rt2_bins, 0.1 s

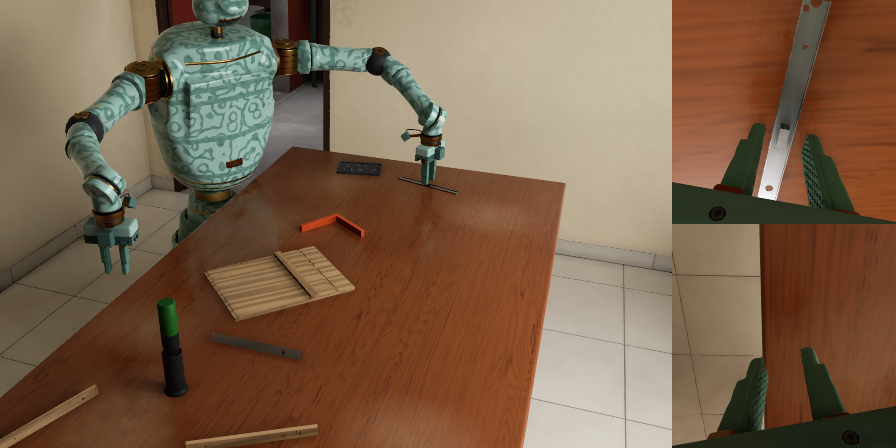R 557 -562 94, 1 0 -100, 69 72 0, 30. L 515 508 26, 0 0 -100, -27 96 0, 33. Base. Camera 1994 -1067 937, -70 56 -45, 62 78 1

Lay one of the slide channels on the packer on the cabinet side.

0 128 128 128 128 128 128 185 128 128 126 128 128 128 179 128 128 128
